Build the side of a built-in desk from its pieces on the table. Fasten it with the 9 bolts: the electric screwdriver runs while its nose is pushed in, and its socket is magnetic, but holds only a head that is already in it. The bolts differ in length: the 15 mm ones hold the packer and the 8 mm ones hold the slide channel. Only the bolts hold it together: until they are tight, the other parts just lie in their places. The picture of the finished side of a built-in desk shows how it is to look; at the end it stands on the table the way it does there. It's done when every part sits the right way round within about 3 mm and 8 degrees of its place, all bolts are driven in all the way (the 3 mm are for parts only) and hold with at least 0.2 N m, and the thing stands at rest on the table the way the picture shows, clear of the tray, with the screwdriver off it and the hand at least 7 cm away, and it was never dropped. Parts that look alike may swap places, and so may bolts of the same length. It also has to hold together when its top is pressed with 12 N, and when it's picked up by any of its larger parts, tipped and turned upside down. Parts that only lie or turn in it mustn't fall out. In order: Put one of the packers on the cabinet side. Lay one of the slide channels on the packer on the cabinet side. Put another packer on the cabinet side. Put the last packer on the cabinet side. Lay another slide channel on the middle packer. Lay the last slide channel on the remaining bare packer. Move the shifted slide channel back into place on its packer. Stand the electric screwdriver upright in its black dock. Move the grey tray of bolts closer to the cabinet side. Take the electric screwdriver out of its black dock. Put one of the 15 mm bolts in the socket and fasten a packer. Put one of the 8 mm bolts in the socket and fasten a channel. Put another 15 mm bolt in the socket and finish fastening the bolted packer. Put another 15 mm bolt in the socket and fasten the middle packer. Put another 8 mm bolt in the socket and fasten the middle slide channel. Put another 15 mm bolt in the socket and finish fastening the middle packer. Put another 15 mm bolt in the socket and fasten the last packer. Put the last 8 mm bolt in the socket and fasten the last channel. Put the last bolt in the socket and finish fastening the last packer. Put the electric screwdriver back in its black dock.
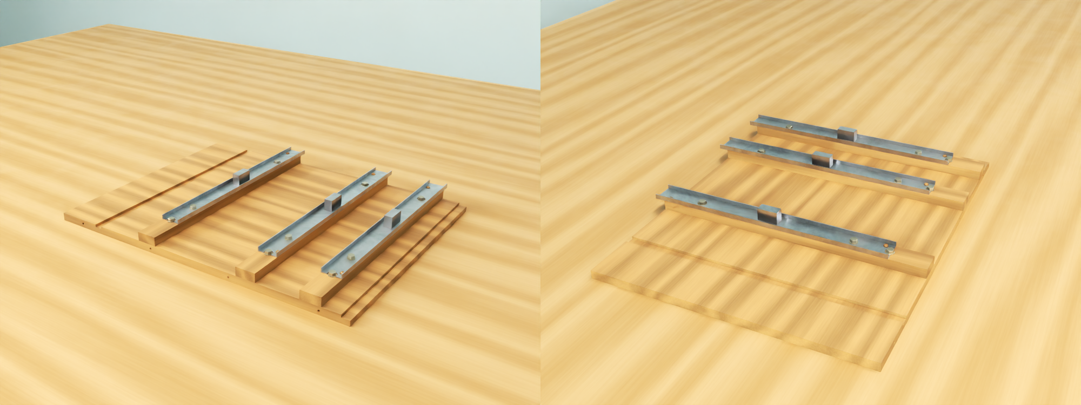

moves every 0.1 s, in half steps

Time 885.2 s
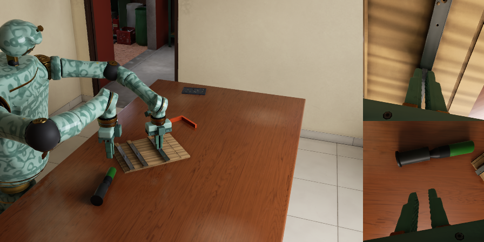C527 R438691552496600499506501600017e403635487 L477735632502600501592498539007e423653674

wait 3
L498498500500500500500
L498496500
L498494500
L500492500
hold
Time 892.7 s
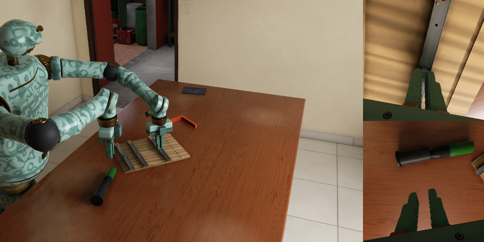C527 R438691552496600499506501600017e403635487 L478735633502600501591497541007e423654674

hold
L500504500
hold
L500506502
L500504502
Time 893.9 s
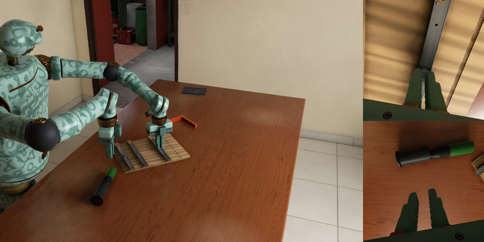C527 R438691552496600499507501600017e403635487 L478735633502600501591498541007e423654673

hold
hold
hold
hold
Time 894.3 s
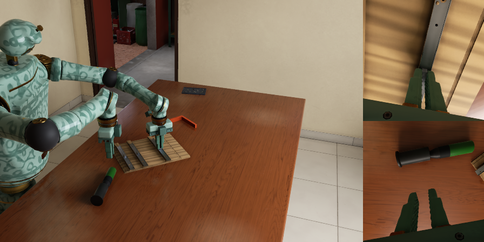C527 R438691552496600499507501600017e403635487 L478735633502600501591498541007e421661674

hold
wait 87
L498504502500500500514
L498502502500500500512
L500498500
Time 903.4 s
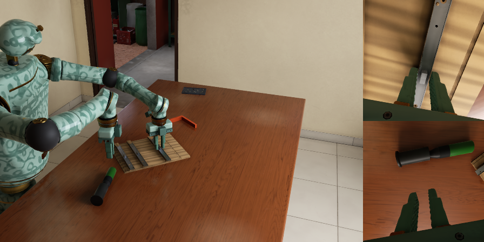C527 R438691552496600499506501600017e403635487 L478736633502600501591498541020e421662675

L500494498
L498492498
L498478500
L500460502
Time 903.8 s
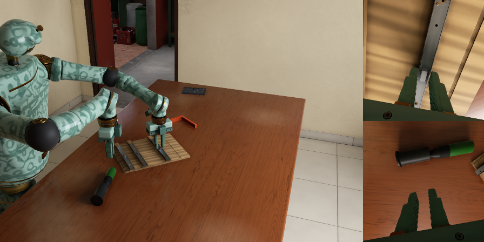C527 R438691552496600499506501600017e403635487 L478734633502600501591498541019e421660675

L500442500
L500432500
L498438500
L500452500
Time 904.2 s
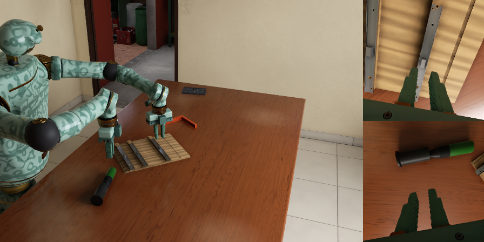C527 R438691552496600499506501600017e403635487 L478722633502600501591497541019e421654678

L500472500
hold
hold
hold
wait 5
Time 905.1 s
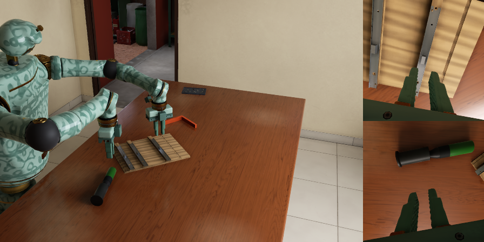C527 R438691552496600499506501600017e403635487 L478718633502600501591498541019e422652678

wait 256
R498500502498502500503
R496508508496512500500
R494516518494526500507
R492524530488542500500
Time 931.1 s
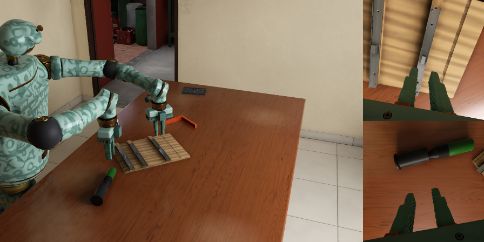C527 R438693554496600497516504599027e405634490 L478718633502600501591498541019e422652678

R491532540484556498507
R489538546482564494500
R487540548480568492508e533474582
R487540550480570490500
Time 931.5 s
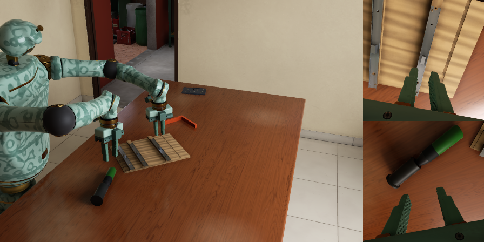C527 R436701562495599486558515580042e412630505 L478718633502600501591498541019e422652678

R487540550480570488507
R487538550480568486500
R487538548480568484507
R487538546482566482500
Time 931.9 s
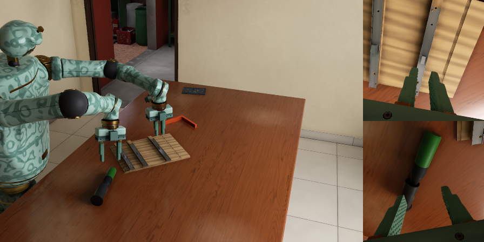C527 R433710572494596473591516538055e416627526 L478718633502600501591498541019e422653678

R489536544482560480504
R491532538484550482500
R492526530486540484500e495518562
R494518522490530488500e499526536
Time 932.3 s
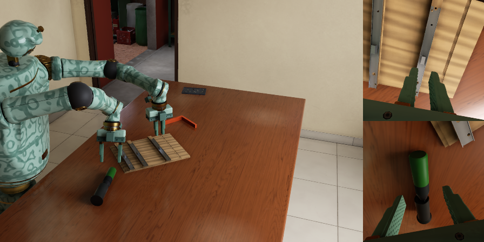C527 R431716580494593463600506499059e416629544 L478718633502600501591498541019e422652678

R494512516494520490500e502526518
R496506508498510496500
R500498502500502498505
hold
